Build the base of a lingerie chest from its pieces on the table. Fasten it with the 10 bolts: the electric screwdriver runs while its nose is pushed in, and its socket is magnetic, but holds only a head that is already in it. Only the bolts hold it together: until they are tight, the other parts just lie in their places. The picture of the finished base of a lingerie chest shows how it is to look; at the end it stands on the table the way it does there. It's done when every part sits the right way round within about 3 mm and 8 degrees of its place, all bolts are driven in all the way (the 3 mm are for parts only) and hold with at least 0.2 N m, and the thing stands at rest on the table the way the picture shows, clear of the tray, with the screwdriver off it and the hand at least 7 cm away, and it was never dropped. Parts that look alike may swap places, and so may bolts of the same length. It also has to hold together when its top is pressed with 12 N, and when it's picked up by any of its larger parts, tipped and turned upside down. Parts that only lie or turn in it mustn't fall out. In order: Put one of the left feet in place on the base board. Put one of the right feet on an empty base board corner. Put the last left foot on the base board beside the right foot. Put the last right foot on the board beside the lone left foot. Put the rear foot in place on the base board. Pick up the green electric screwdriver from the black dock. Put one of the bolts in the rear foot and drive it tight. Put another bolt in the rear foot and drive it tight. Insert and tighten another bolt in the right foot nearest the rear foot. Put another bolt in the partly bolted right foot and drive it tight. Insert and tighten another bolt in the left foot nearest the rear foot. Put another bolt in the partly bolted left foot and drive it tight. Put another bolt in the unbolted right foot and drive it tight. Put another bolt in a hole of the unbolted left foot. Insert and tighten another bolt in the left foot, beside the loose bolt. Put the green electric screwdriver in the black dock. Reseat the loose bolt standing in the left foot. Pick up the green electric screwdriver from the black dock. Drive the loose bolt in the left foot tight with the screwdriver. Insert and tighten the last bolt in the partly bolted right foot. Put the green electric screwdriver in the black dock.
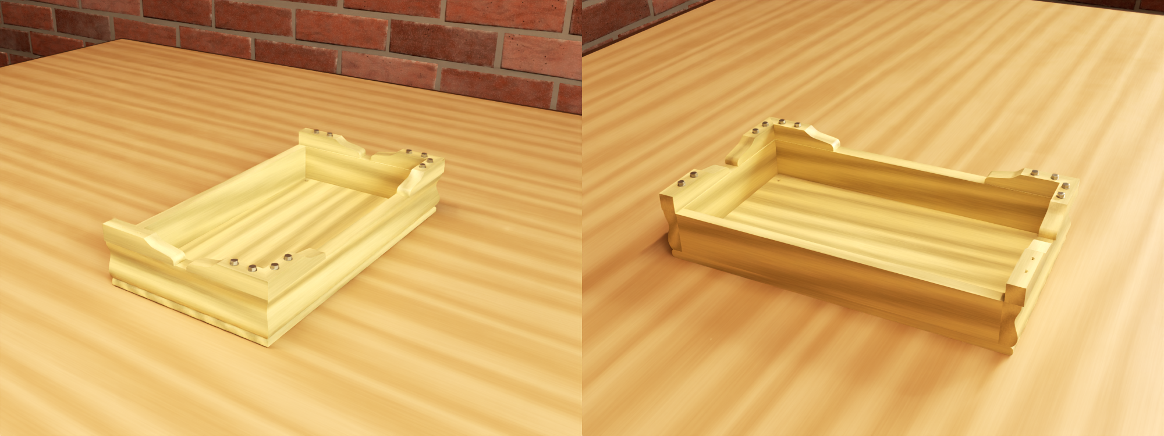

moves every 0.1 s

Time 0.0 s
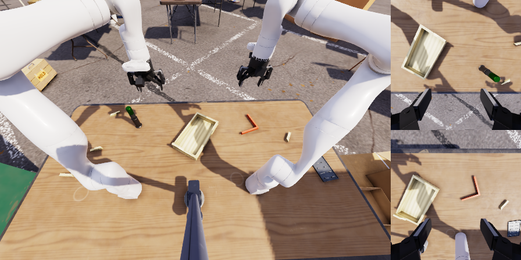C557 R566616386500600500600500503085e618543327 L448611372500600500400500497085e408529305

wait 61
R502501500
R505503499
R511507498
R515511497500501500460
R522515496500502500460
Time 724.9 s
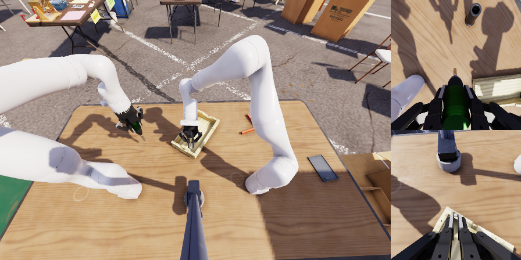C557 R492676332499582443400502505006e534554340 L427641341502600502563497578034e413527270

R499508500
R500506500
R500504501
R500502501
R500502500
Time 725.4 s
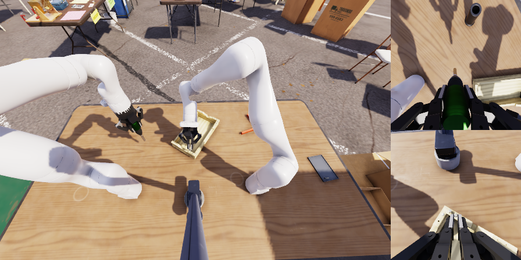C557 R492679332499582443400502505006e533556342 L427641341502600502563497578034e413527270

R500501500500500501500
hold
R501500500
hold
R500500500
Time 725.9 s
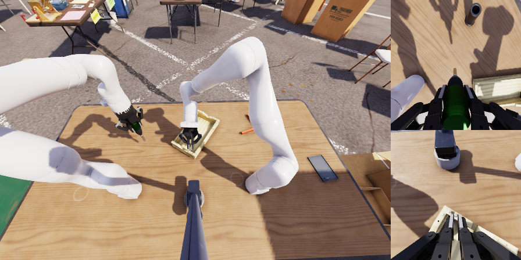C557 R492679332498582443400501505006e533556342 L427641341502600502563497578034e413527270

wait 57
R500501500
R500502500
R501503500
R500503500
R500502500
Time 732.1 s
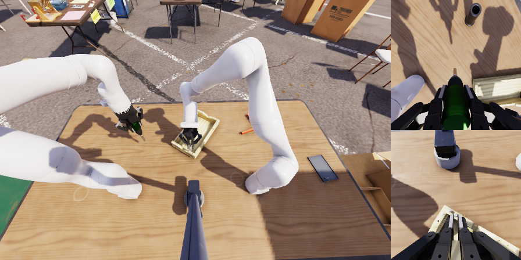C557 R492680332498582443400501505006e533556342 L427641341502600502563497578034e413527270

hold
R500501500
hold
R500502500
hold
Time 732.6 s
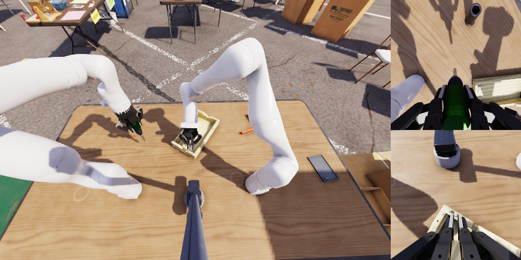C557 R492681332498582443400501505006e533556343 L427641341502600502563497578034e413527270

hold
R500501500
hold
R500502500
R500502500
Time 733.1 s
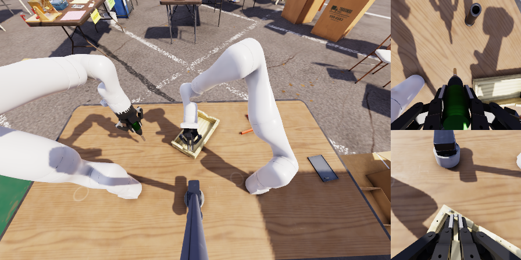C557 R492682332498582443400501505006e532557343 L427641341502600502563497578034e413527270

hold
hold
R500500500
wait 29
R500501500
R500503500
hold
R500503499500500500505
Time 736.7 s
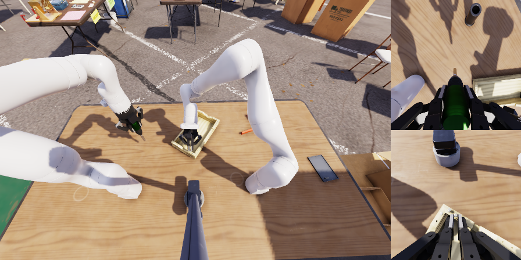C557 R492683332498582443400501505006e532558343 L427641341502600502563497578034e413527270

hold
R500501500
hold
hold
R500498501 L502499499
